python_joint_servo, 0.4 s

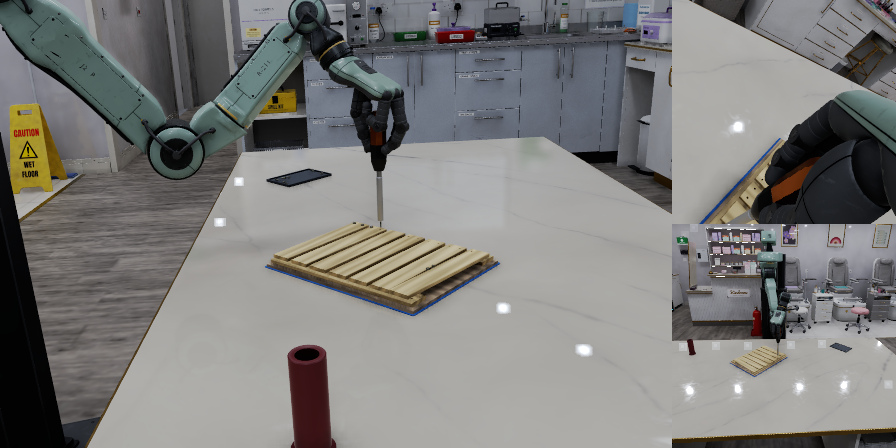R joints -27 32 104 -26 -105 28, 663 211 190, 1 -3 -100, 96 -27 1, 19, tips 20 35 148, 31 71 150, 8 75 150, -13 52 68. Torso joints 571. Base. Camera 870 -999 445, -23 92 -32, 97 22 -5
arm.servo_j([-0.469, 0.556, 1.812, -0.460, -1.832, 0.491])
arm.gripper.move(0.019)
arm.move_thumb(0.020, 0.035, 0.148)
arm.move_index(0.031, 0.071, 0.150)
arm.move_middle(0.008, 0.075, 0.150)
arm.move_ring(-0.013, 0.052, 0.068)
torso.move(0.571)
base.move(0.000, 0.000, 0.000)

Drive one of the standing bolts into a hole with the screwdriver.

arm.servo_j([-0.469, 0.554, 1.811, -0.460, -1.827, 0.494])
arm.gripper.move(0.004)
arm.move_thumb(0.025, 0.075, 0.132)
arm.move_index(0.027, 0.052, 0.142)
arm.move_middle(0.007, 0.056, 0.140)
